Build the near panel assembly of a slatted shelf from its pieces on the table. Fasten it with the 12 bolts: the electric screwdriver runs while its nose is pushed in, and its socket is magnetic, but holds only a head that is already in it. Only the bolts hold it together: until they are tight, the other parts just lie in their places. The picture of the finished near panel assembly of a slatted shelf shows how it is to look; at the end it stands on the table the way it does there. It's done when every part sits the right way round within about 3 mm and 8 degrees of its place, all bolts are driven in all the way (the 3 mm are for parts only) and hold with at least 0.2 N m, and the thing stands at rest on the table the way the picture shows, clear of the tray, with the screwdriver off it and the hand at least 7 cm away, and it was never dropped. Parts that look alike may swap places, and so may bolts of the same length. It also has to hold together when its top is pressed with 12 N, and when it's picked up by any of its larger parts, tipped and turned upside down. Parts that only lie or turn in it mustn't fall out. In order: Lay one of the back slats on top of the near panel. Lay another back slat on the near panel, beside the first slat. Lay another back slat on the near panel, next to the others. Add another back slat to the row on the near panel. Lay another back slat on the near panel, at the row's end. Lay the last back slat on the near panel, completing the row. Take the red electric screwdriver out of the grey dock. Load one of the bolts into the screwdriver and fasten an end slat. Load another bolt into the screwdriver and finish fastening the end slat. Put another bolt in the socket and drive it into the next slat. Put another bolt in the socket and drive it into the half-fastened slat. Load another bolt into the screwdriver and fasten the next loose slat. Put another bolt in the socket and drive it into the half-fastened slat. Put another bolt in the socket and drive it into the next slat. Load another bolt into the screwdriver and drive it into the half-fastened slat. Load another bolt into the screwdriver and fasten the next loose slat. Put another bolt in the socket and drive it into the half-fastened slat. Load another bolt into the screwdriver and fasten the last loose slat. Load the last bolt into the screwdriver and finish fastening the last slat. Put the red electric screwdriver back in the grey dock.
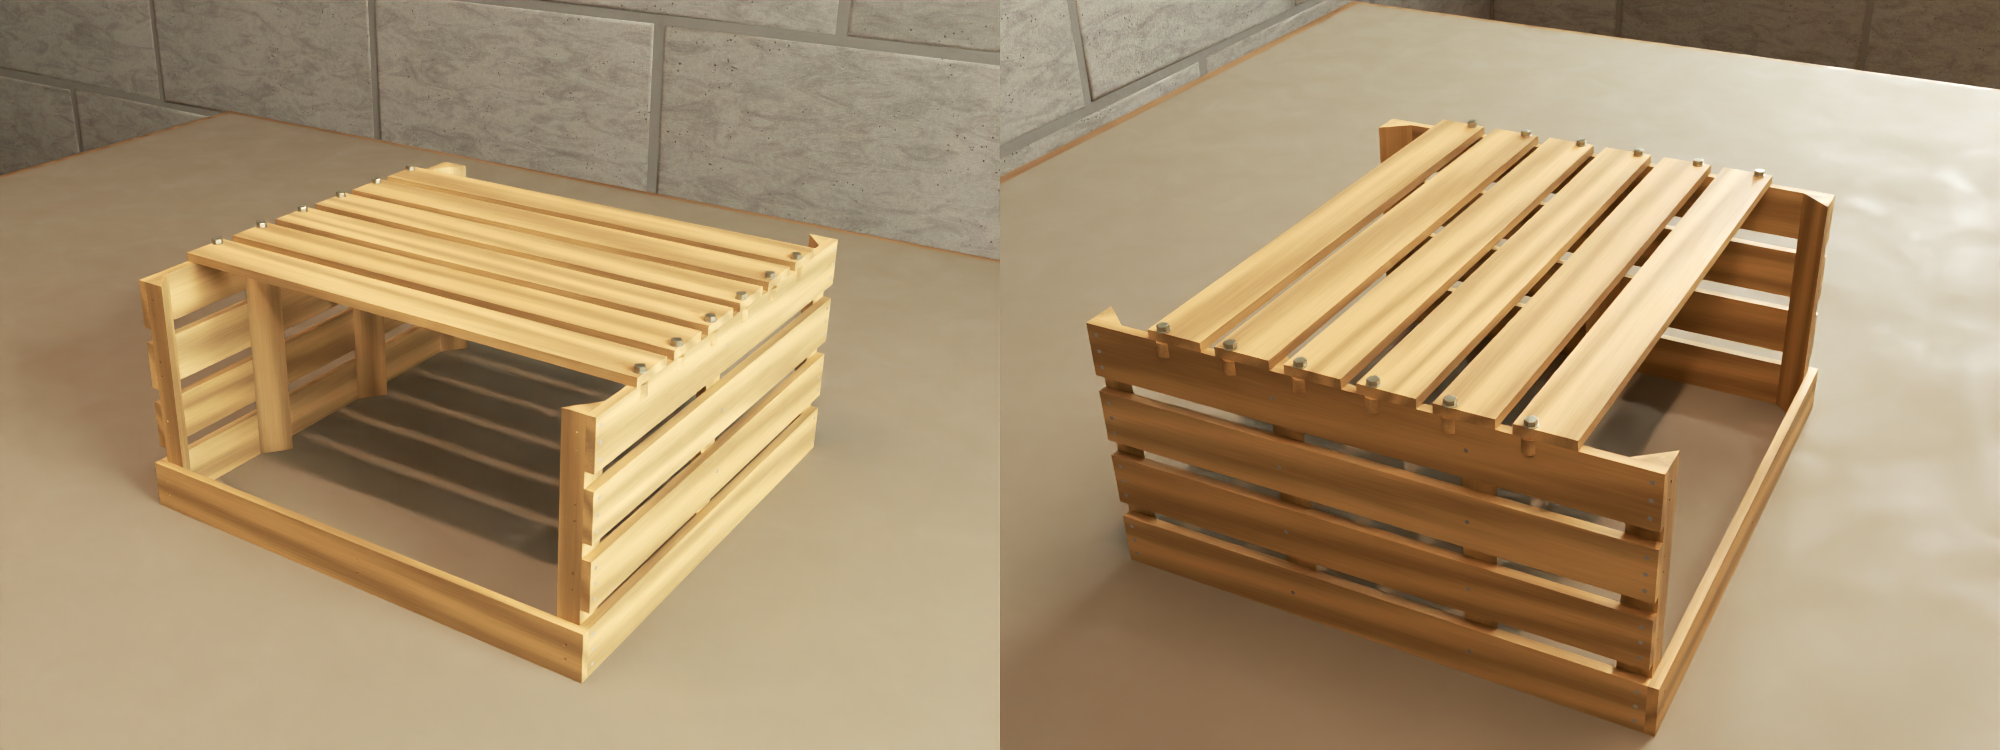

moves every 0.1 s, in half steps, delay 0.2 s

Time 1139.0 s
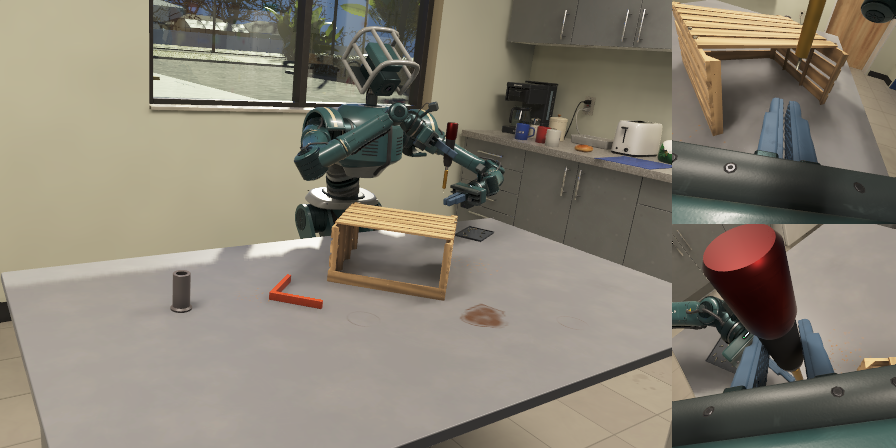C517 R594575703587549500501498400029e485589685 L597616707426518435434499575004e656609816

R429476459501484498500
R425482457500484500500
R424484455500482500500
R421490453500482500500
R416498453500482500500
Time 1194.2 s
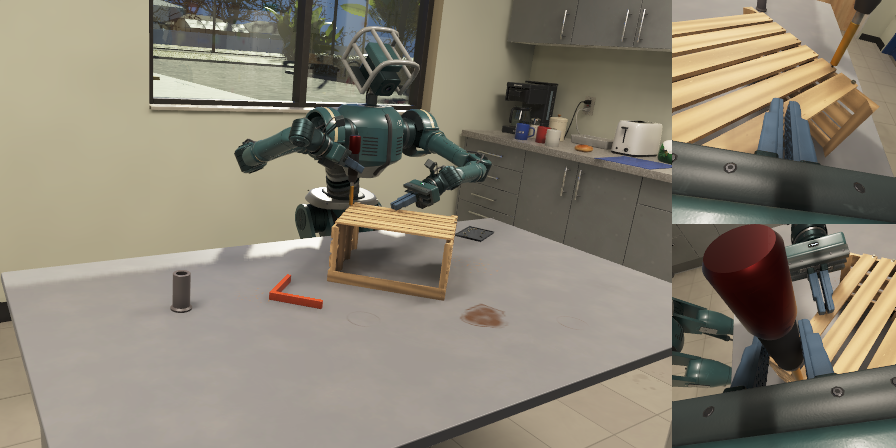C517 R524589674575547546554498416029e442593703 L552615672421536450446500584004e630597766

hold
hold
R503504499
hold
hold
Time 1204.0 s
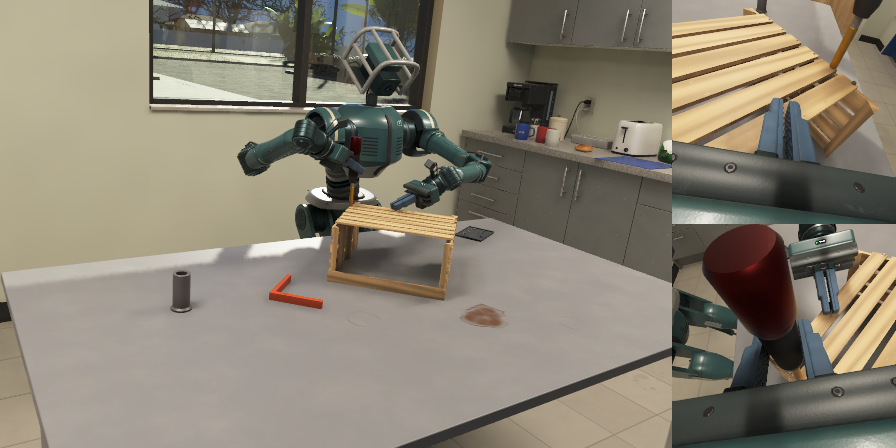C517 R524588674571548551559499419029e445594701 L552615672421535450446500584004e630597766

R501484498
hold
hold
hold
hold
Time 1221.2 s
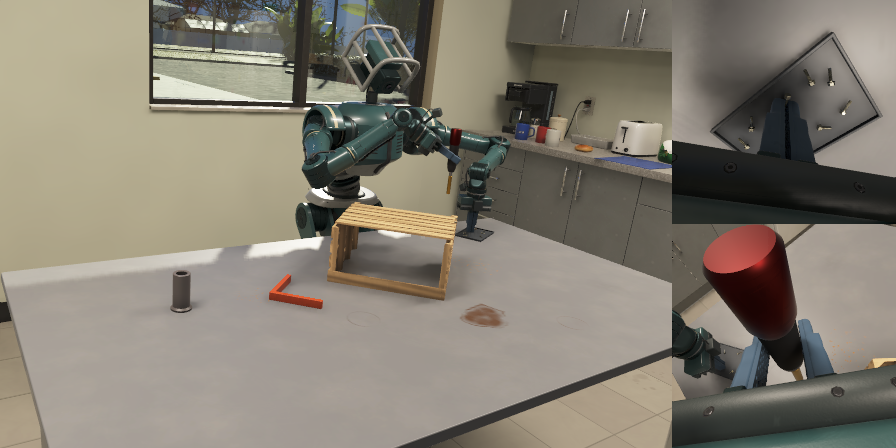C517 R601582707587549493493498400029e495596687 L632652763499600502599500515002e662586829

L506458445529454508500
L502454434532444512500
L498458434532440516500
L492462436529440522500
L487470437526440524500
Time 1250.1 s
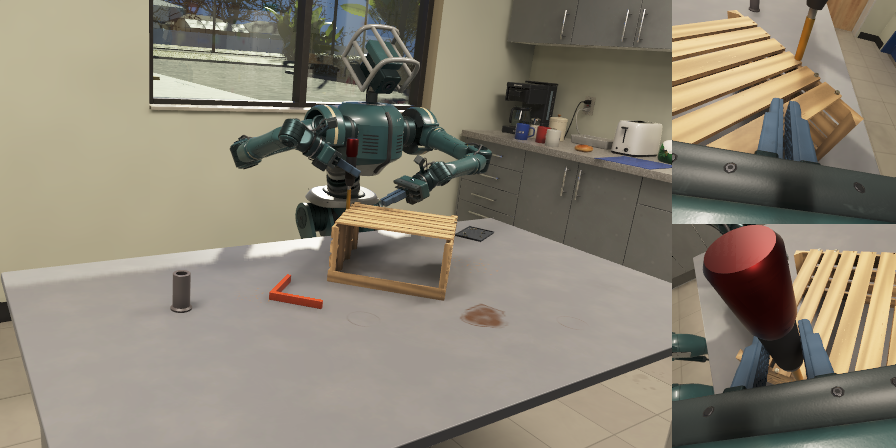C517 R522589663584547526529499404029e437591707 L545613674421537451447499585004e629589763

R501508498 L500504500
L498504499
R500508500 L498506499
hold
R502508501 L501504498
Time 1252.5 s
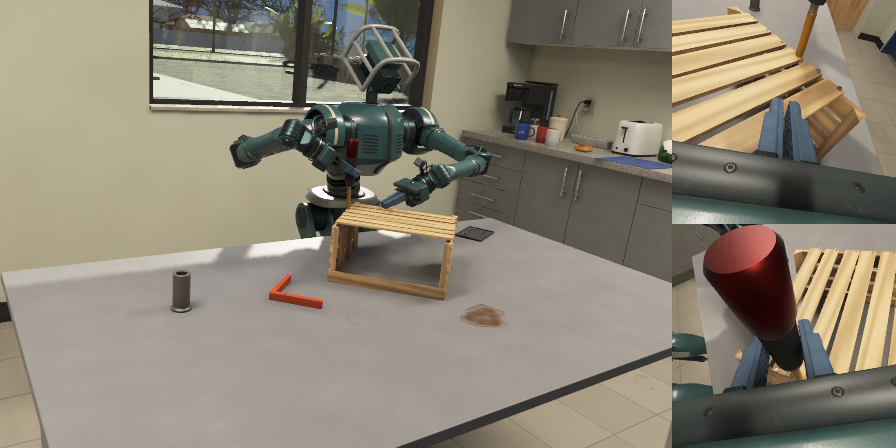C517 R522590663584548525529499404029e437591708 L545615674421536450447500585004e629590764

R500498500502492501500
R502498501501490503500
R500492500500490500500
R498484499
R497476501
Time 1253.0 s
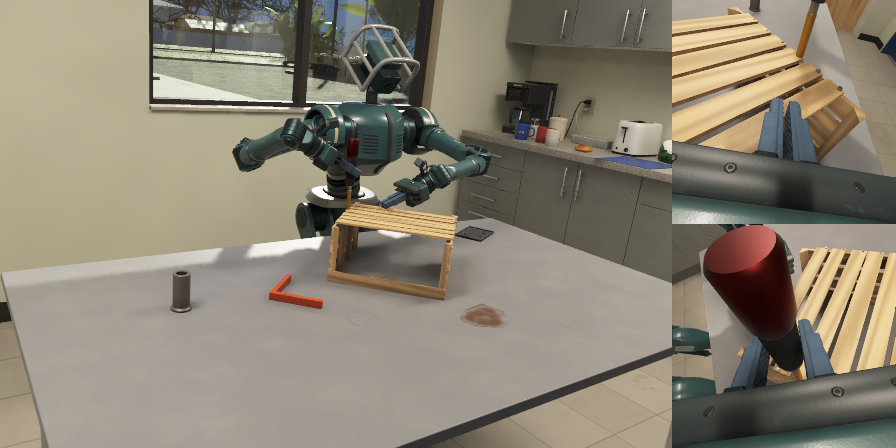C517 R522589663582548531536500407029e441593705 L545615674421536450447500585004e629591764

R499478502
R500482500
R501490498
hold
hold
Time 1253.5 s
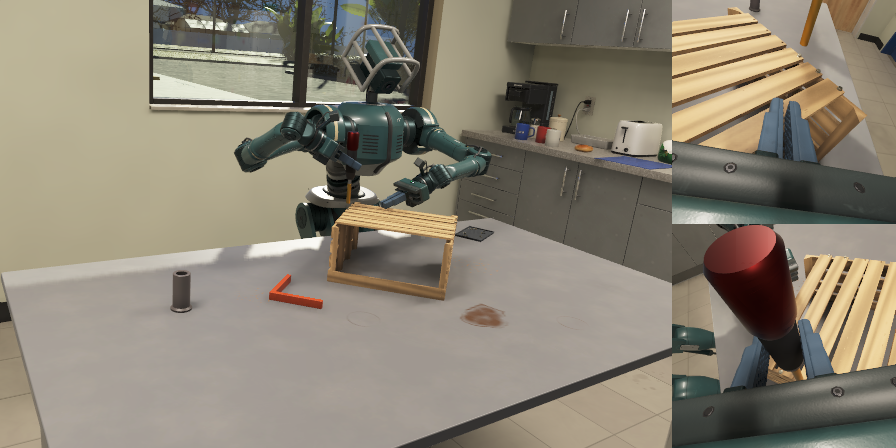C517 R522584664582548531536499407029e442592703 L545615674421536450447500585004e629591764

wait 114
R500498500
R500494500 L499504502
R504490502499502502500 L499498502
R511480510496506503500 L504488502498500499500
R521472520495510502500 L511476505493500501504
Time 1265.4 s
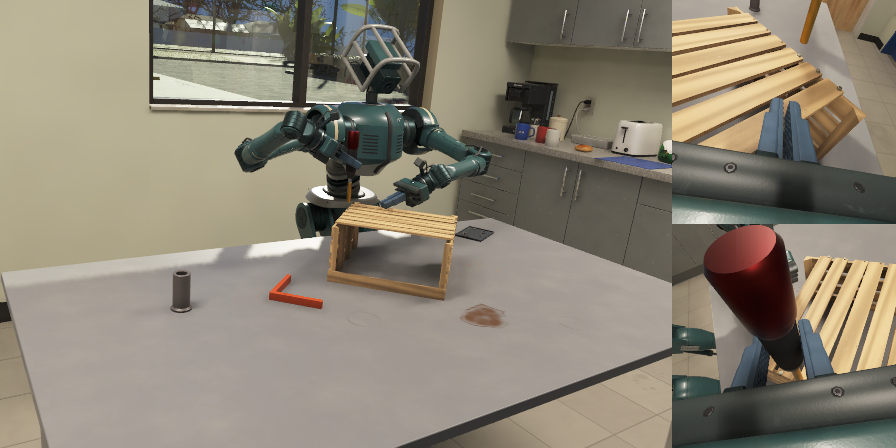C517 R522584664582548531536499407029e442592703 L545615674421537451447499585004e629590764

R538466531492512503500 L525470517480500503500
R554468539489514503500 L539472529470500505500
R567472545487514503500 L555480542462500508500
R573474551491512500500 L565486553458504508500
R577480552494508499500 L570494565459508506500
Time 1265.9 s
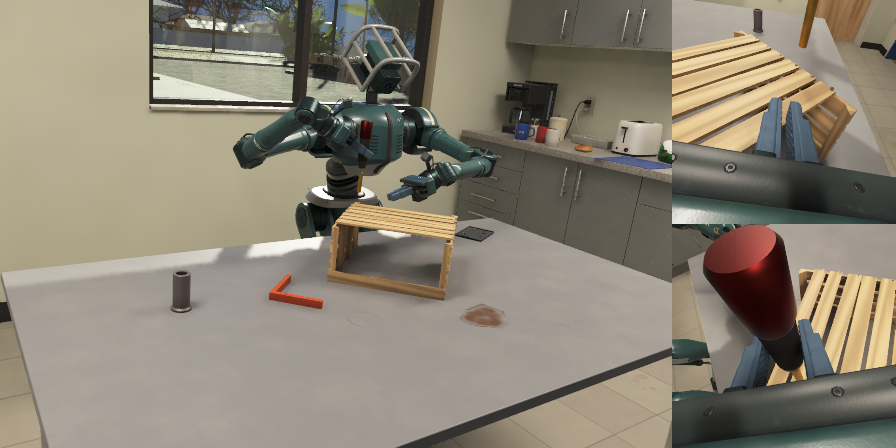C517 R534576672583553517525492403029e441589703 L553608680420523444446515583007e638596773

R580482554494504499500 L573500569464512504500e523584591
R581486552495502497500 L570508569471512499500
R581488548 L567514570480512490500
R580492545497502496500 L562520572489512478500
R579496547 L559524570497510471500
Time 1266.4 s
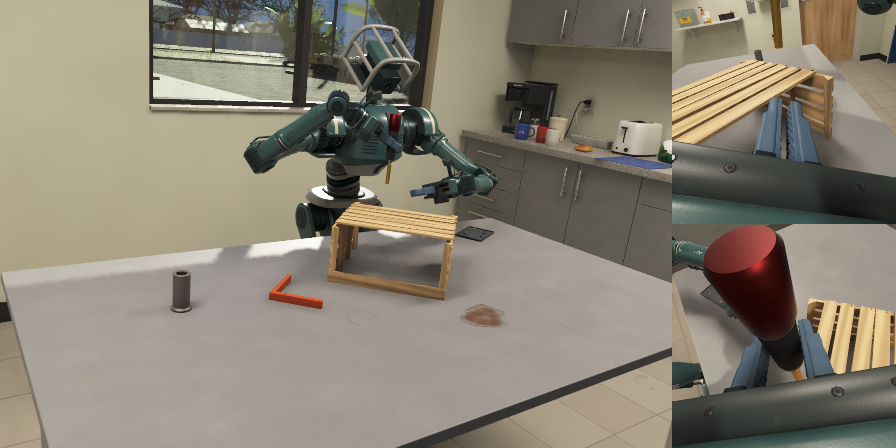C517 R555572686584553511521487403029e454591695 L572609698416508447454539580007e646614796

R581498548500502496500 L560528567502506465500
R583500549503502495500 L563530566505504460500
R583506544505506496500 L563532566507502456500
R584512538506510496500 L565530567507500454500
R583518531508514497500 L568530566510498454500
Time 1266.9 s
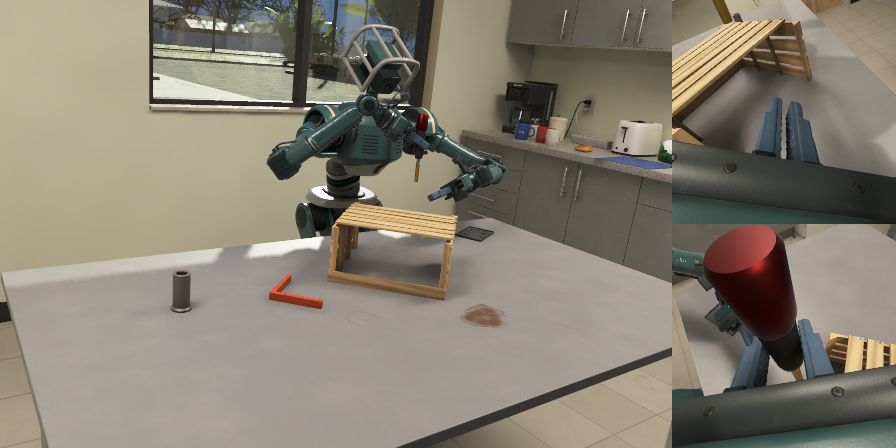C517 R577572699586550509517488402029e473592688 L589616716420536451473551582007e657603813

R579524525510518498500 L569532567513498453500
R571528518510524498500 L572536566515496454500
R558530514510526498500 L573538564515492454500
R539524511509522500500 L574542562518490451500e506458546
R521518504506514501500 L576542561520488447500
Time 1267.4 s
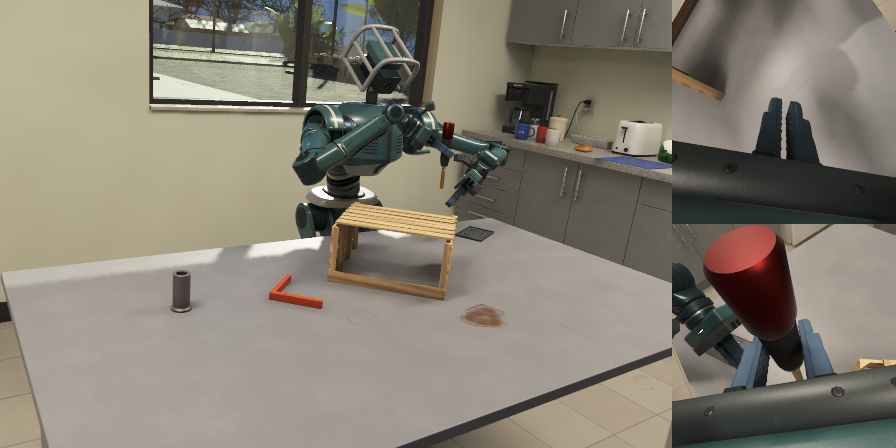C517 R597579706587549497499496400029e491595687 L607625734446571455491549587007e661590830

R509510500503508499500 L578542562524484445500
R503506499 L579544565528480445500
R500502500500500500500 L579540561532478447500
L578534553533476447500
L575530547537474449500
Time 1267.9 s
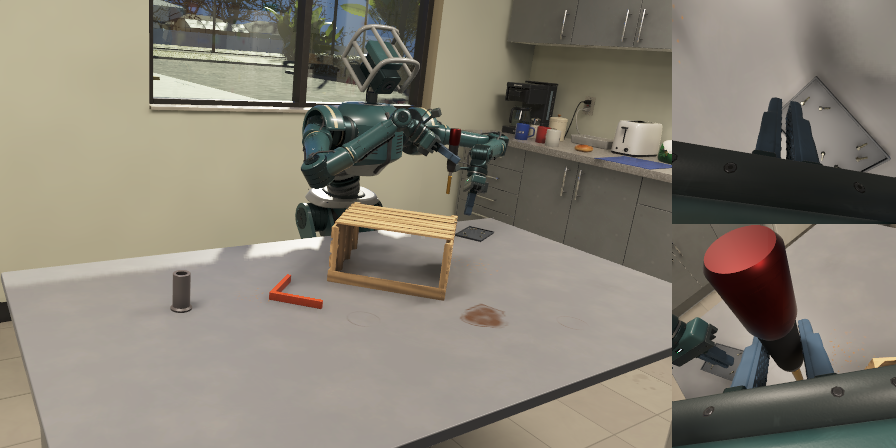C517 R600582707587549493492499400029e495596687 L628636751494595470497530595007e662584836

L569528542537472454500
L558524536532476463500
L544518529526480471500
L525512517519486480500
L512506508510494489500
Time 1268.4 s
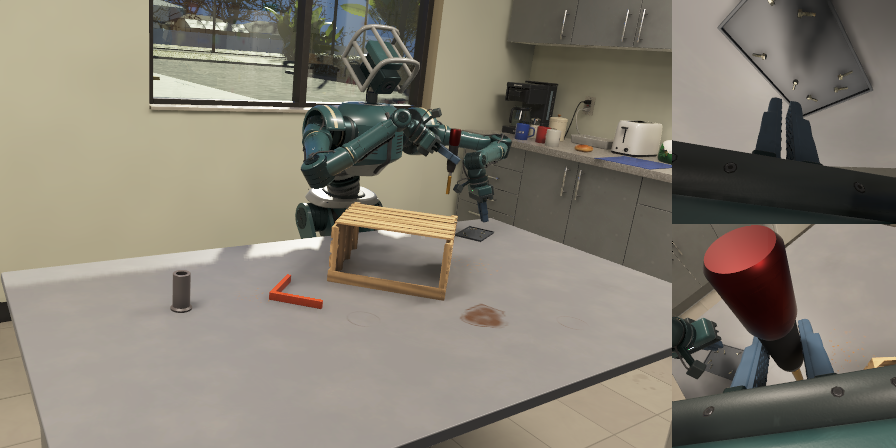C517 R600582706587549493492499400029e495596687 L645643761534594502481505598007e662585826

hold
hold
L500502500
hold
L500500500
hold
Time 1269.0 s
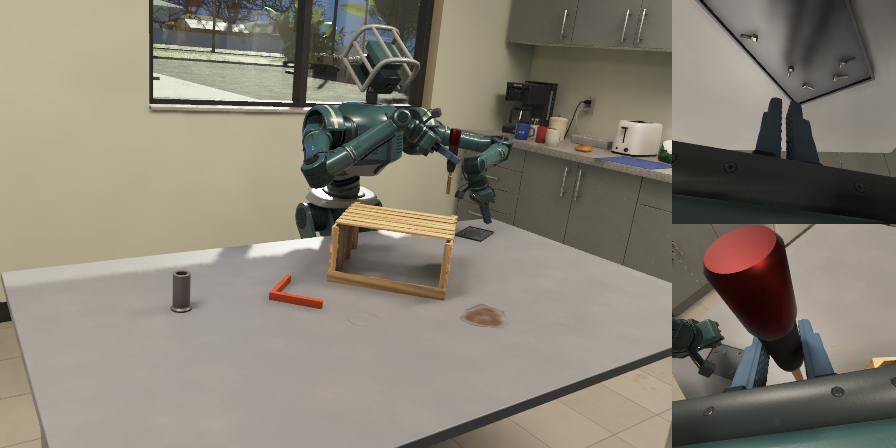C517 R600582706587549493493499400029e495596687 L647644762539592507479501598007e662586824

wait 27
L500506500
L500514500500502500500
L498524499500506500500
L496532500500508500500e499504497
L497532501500506500500
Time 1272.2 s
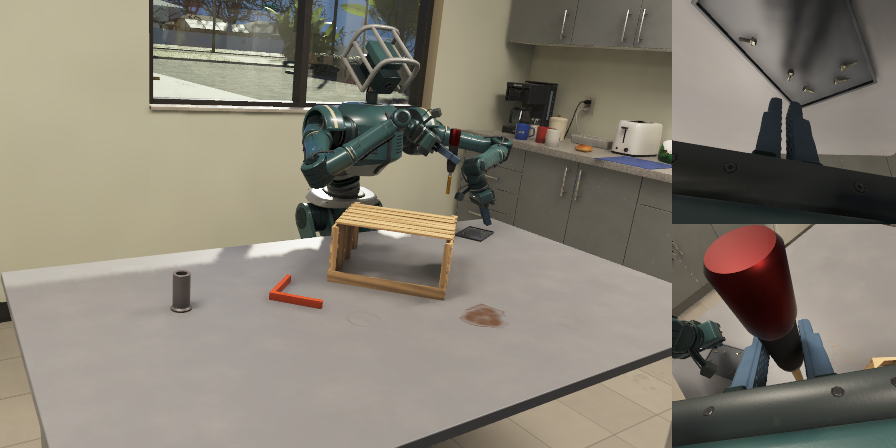C517 R600582706587549493493499400029e495596687 L647646762539592506481501598007e662587824

L500526500500504500500
R500498500 L500518500
L498512499
L497508501
L499506502
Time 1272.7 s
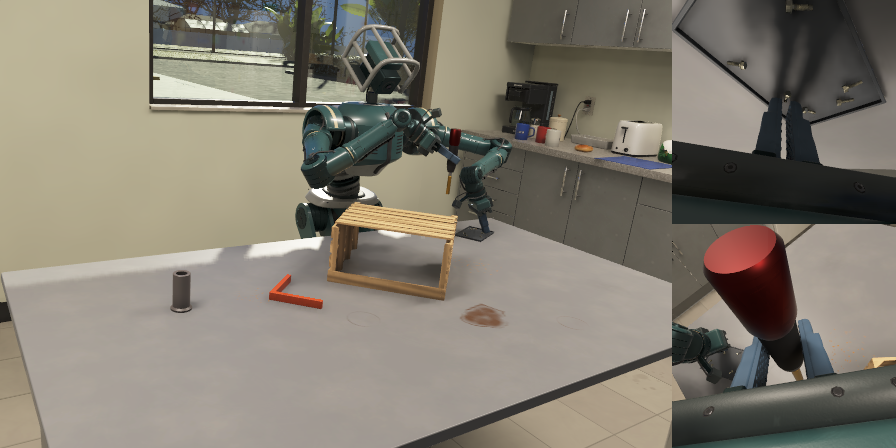C517 R600582706587549493493499400029e495596687 L646653762539592505484501599007e662588823

hold
hold
hold
L499502502500500500493
hold
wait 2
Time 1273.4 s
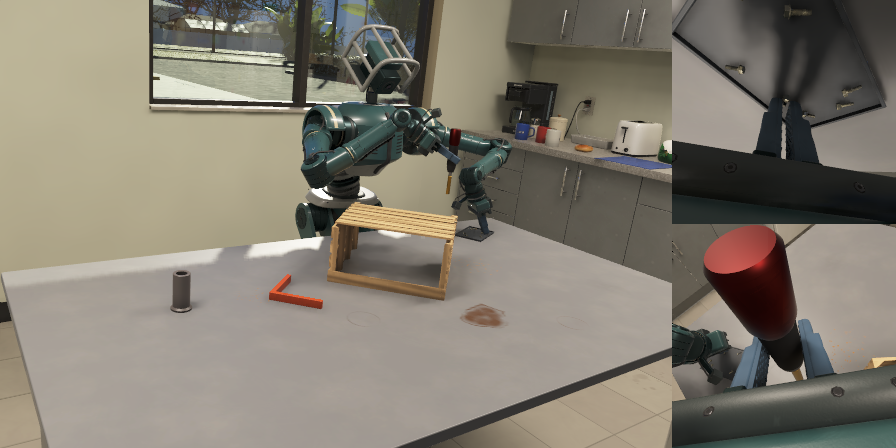C517 R600582706587549493493499400029e495596687 L646653762539592505484501599002e662589823

hold
hold
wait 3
L501500498
L501494498
L496490498
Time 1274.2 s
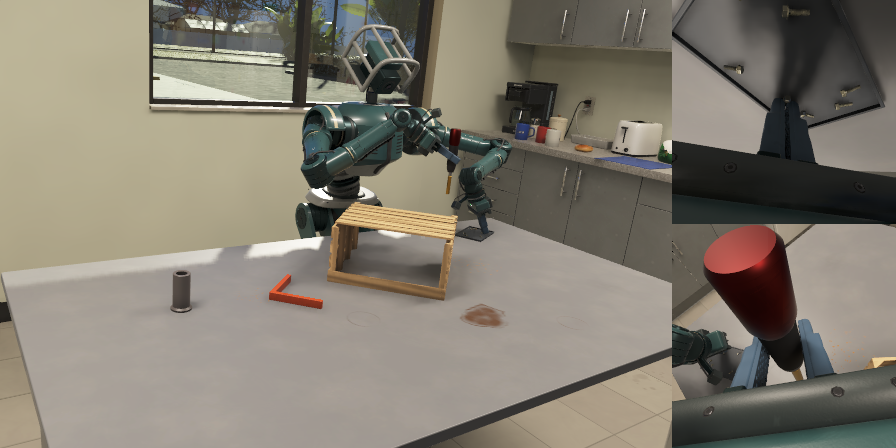C517 R600582706587549493493499400029e495596687 L646653762539592505484501599002e662589823

L494488499
L491494500
L491504500
L496510500
L500508500
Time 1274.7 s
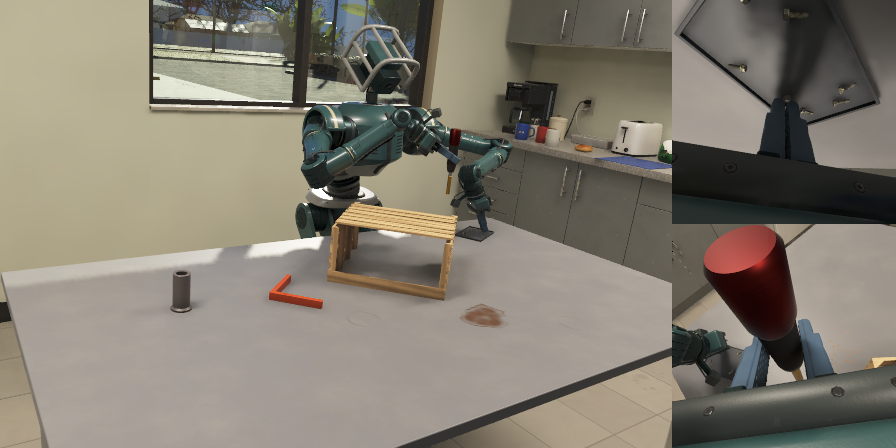C517 R600582706587549493493499400029e495596687 L644652762539592505484501599002e662588822

L500506500
hold
hold
hold
hold
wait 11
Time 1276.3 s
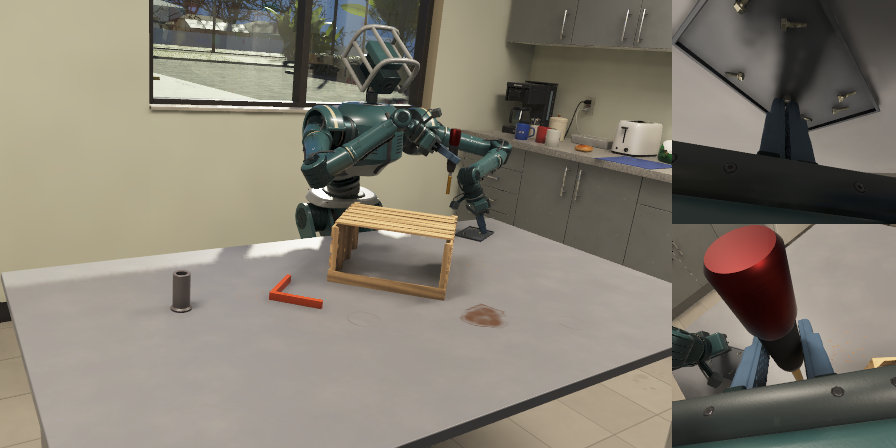C517 R600582706587549493493499400029e495596687 L644653762539592505484501599002e662589822

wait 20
L500500500500500500514
L500500500500500500507
hold
hold
L500498500
hold
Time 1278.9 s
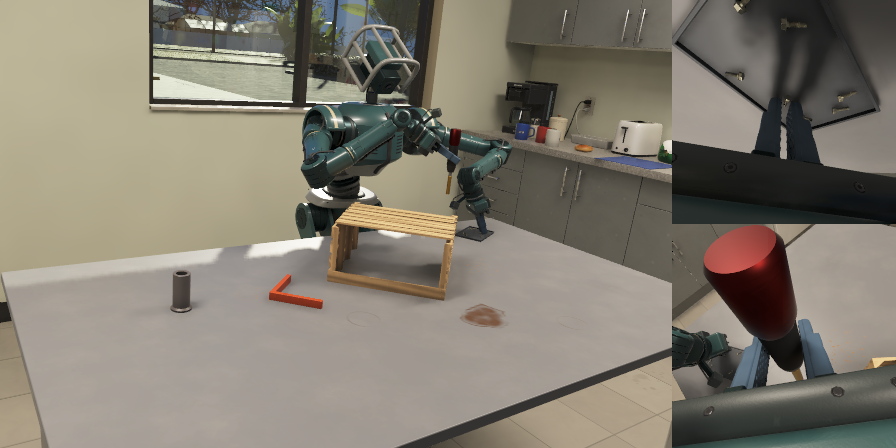C517 R600582706587549493493499400029e495596687 L644653762539592505484501599007e662589822

L501496498
L502490501501500503500
L500482500499500506500
L499478502497500514500
L499476502495500522500
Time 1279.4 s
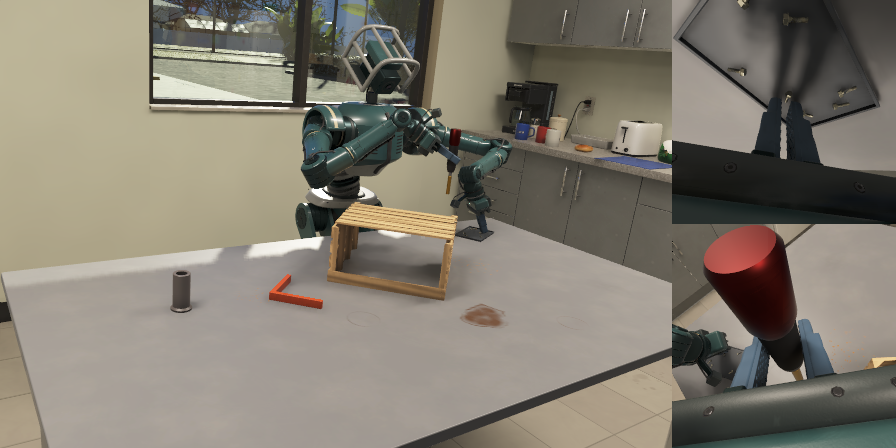C517 R601582706587549493493499400029e495596687 L644651762537593505484501599007e662588823

L501478503495500531500
L500480500495500536500
L500484500496500534500
L498488499496500529500
L498494499496500521500
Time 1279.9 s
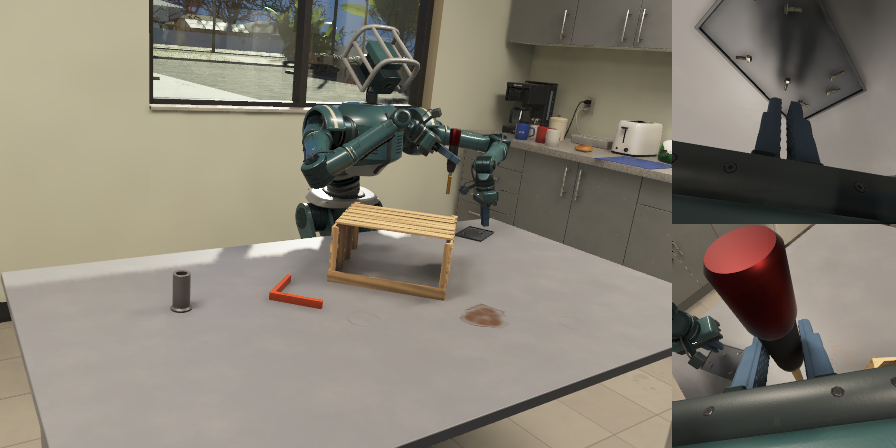C517 R600582706587549493493499400029e495596687 L645645762511599501484501599007e662584833

L498498499499500511500
L498500499500500504500
hold
hold
hold
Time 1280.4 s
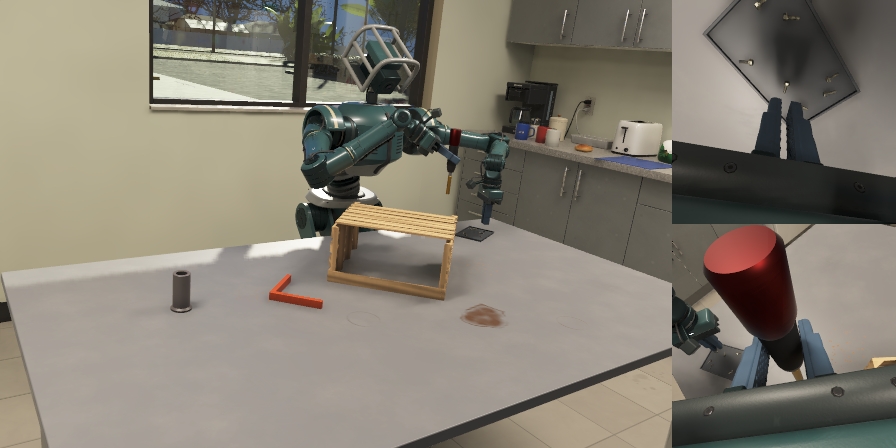C517 R600582706587549493493499400029e495596687 L644645762500600500484500599007e662584835

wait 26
L500506500
L500514500500502500500
L499524502500506500500
L499532502500508500500
L499532502
L503526499500502500500
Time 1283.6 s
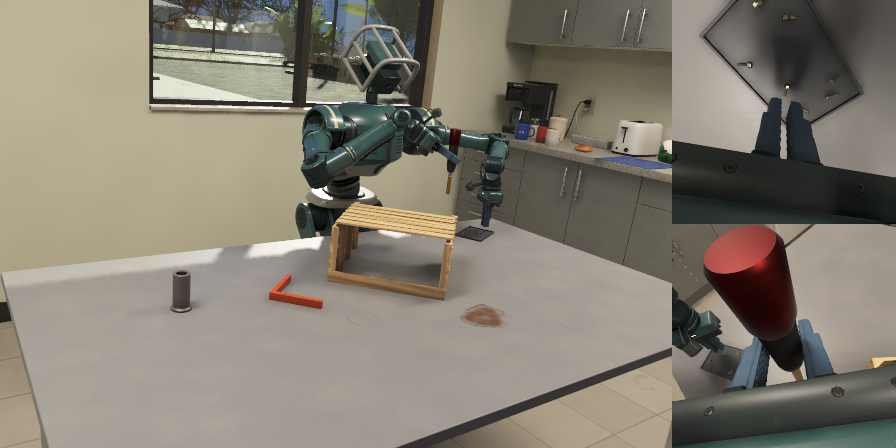C517 R600582706587549493493499400029e495596687 L644648762500600500487500599007e662586835

L503518499
L500512500
L498508499
L500506500
L500504500
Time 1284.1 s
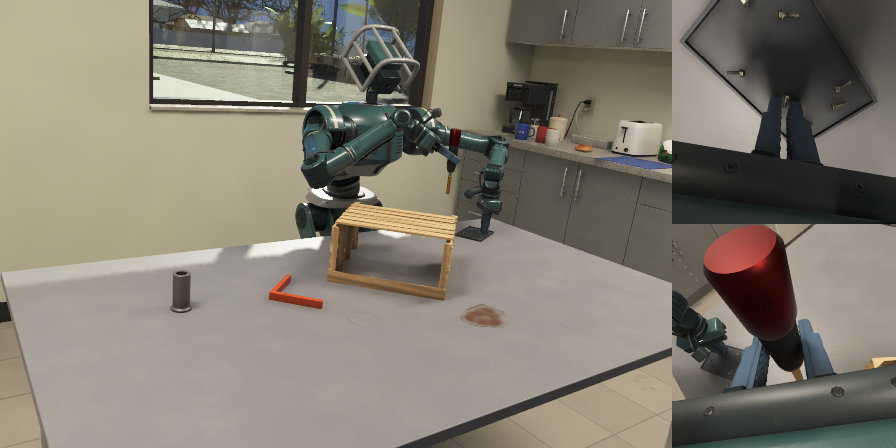C517 R600582706587549493493499400029e495596687 L644654762500600500488500599007e662587834

hold
hold
L500504500500500500492
hold
hold
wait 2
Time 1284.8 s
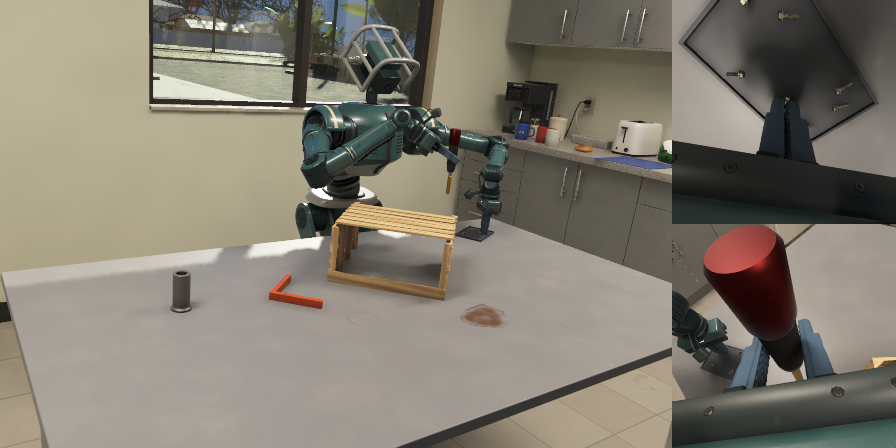C517 R600582706587549493493499400029e495596687 L644654762500600500488500599002e662587834

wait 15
L500502500
L500498500
L498490499499500502500
L495480497500498504500
L487468491497494514500
L477456479496488525500
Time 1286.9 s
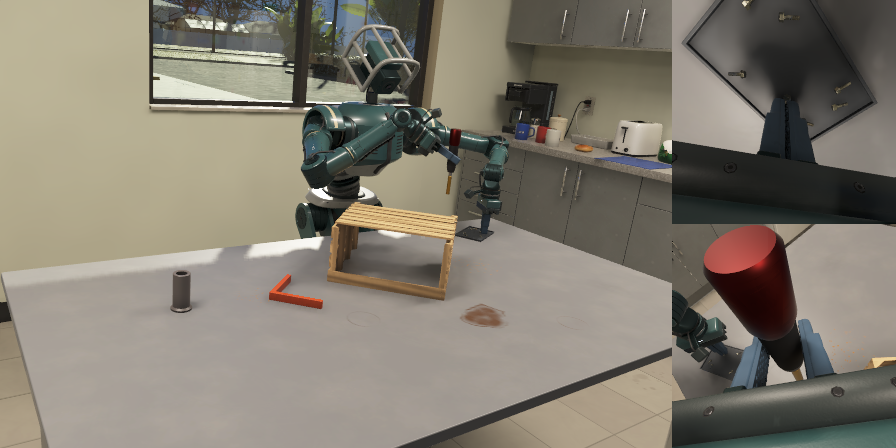C517 R600582706587549493493499400029e495596687 L644652762499600500488500599002e662587834

L464450468493482537500
L454448459491480545500
L450452452489478548500e501496489
L452458449487478547500
L451464442485478546500
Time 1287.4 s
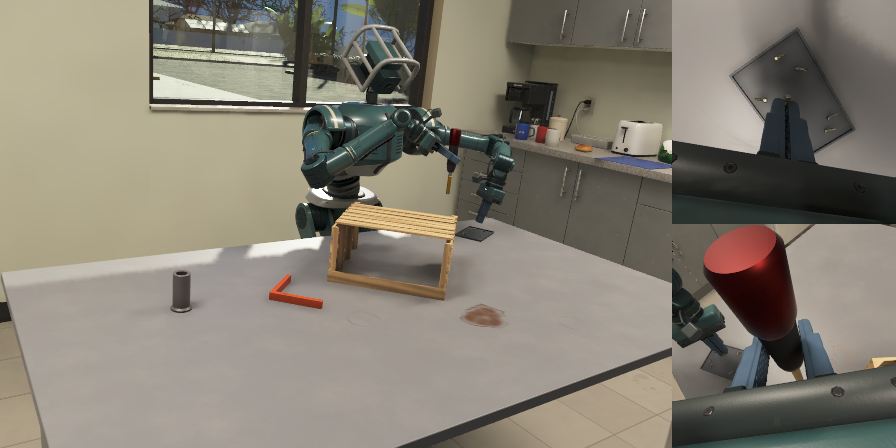C517 R601582706587549493493499400029e495596687 L634640753466594490472500596002e662585833

L448468435483478547500
L445468432478478547500
L443468431476476546500
L441470427475476545500
L441472423473476545500
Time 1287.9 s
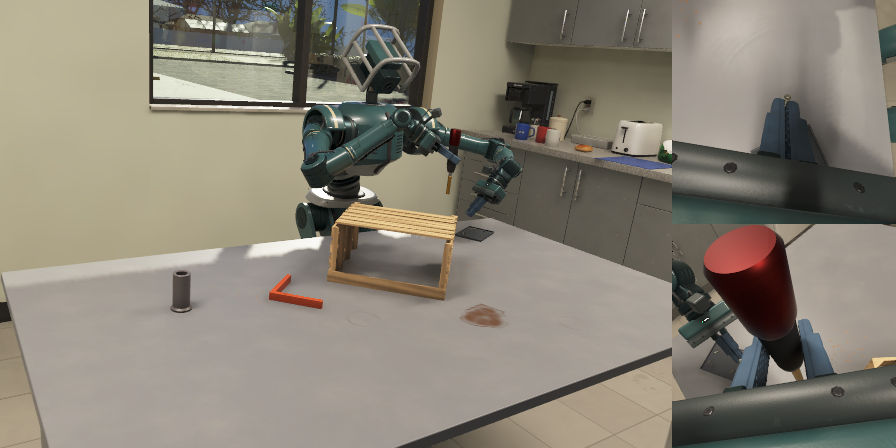C517 R600582706587549493493499400029e494596687 L620631736435568466453500588002e661591829

L442468424472478542500
L442464428474478538500
L445462432475480532500e485542472
L449462436477484527500
L460468451484488519500
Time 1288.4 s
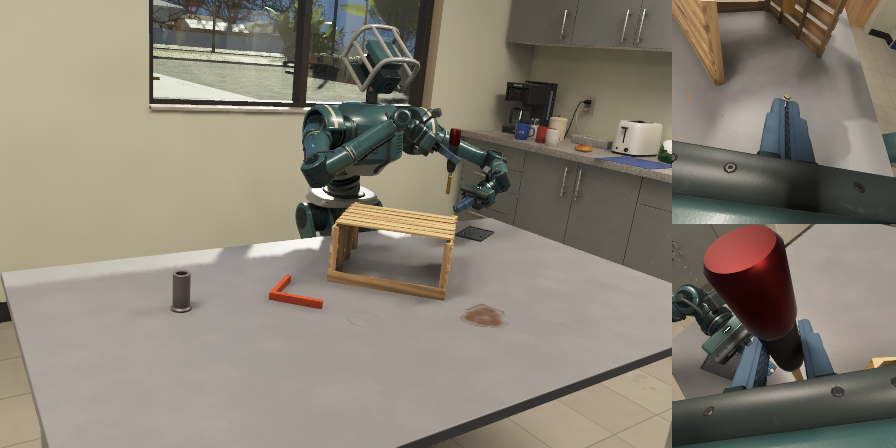C517 R600582706587549493493499400029e494596687 L605622716426530440437499577002e658603823

L468476466490494511500
L478482482495498504500
L488488492
L492494498
L496496498
